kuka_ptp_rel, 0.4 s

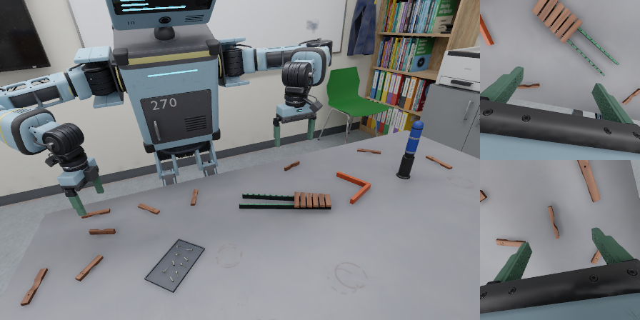R joints 99 74 -96 130 76 -79 -13, 352 -329 126, -1 0 -100, -94 34 1, 96. L joints 119 67 -99 118 92 -87 51, 420 330 222, -1 0 -100, 0 -100 0, 110. Torso joints 451. Base. Camera 1097 -61 585, -84 25 -49, 32 95 -7

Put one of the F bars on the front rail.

R: PTP_REL {A1 -6.17, A2 -2.66, A3 -2.51, A4 -4.10, A5 -6.36, A6 5.78, A7 0.59}
R: GRIP(36.5)
